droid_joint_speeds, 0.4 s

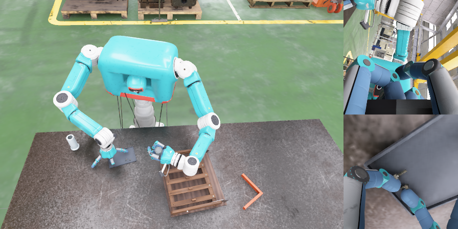R joints 76 23 -73 75 76 -84 26, 497 -50 2, 1 0 -100, 76 65 1, 6, tips 0 -10 111, 96 0 109, 0 10 111, -96 0 109. L joints 48 41 -27 68 -36 86 -16, 504 171 206, -24 -97 2, 89 -21 41, 0, tips 0 0 114, 6 0 77, 0 -11 77, -8 0 77. Torso joints 364. Base. Camera 1047 340 1105, -65 -8 -76, -18 98 4

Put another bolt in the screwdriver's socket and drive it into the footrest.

[0.00, 0.00, 0.00, 0.01, 0.00, 0.00, 0.00, 1.00, 0.000, 0.011, 0.001, 0.000, 0.000, 0.000, 0.000, -0.010, 0.001, 0.000, 0.000, 0.000, 0.00, 0.00, 0.00, 0.00, 0.00, 0.00, 0.00, 1.00, 0.000, -0.002, -0.003, 0.000, 0.000, 0.000, 0.000, 0.000, 0.000, 0.000, 0.000, 0.000, 0.000, 0.000, 0.000, 0.000]
